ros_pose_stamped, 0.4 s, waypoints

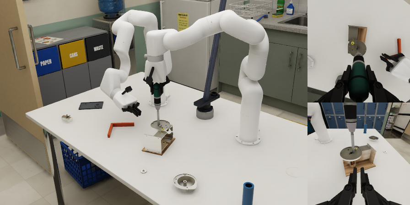R 404 -130 137, 0 95 -30, 100 0 1, 8. L 382 11 294, 0 0 -100, 44 -90 0, 33. Camera 1446 1161 953, -61 -67 -42, -73 69 -5
right_pose: {position: {x: 0.4042, y: -0.1300, z: 0.1374}, orientation: {x: -0.568, y: -0.571, z: -0.421, w: 0.418}}
right_gripper: {position: 0.0080}
left_pose: {position: {x: 0.3816, y: 0.0107, z: 0.2939}, orientation: {x: 0.974, y: 0.228, z: 0.002, w: 0.000}}
left_gripper: {position: 0.0331}

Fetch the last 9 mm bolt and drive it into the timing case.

right_pose: {position: {x: 0.4044, y: -0.1301, z: 0.1374}, orientation: {x: -0.569, y: -0.570, z: -0.420, w: 0.418}}
right_gripper: {position: 0.0090}
left_pose: {position: {x: 0.3815, y: 0.0108, z: 0.2879}, orientation: {x: 0.974, y: 0.228, z: 0.002, w: 0.001}}
left_gripper: {position: 0.0000}
